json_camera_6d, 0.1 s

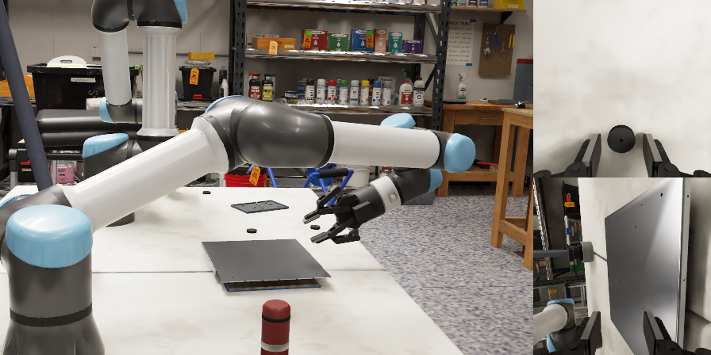R 110 109 1485, -90 42 -10, 39 89 24, 42. L -330 18 2179, -4 98 19, -5 -19 98, 40. Camera 485, 4 -98 -19
{"right": {"position": [0.110, 0.109, 1.485], "rotation": [-0.192, -0.175, 0.966, 0.387, 0.891, 0.239], "gripper": 0.042}, "left": {"position": [-0.330, 0.018, 2.179], "rotation": [-0.998, -0.030, -0.057, -0.050, -0.194, 0.980], "gripper": 0.040}}

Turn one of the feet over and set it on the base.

{"right": {"position": [0.117, 0.092, 1.471], "rotation": [-0.056, -0.094, 0.994, 0.264, 0.959, 0.106], "gripper": 0.044}, "left": {"position": [-0.331, 0.023, 2.180], "rotation": [-0.998, -0.030, -0.057, -0.050, -0.195, 0.979], "gripper": 0.040}}
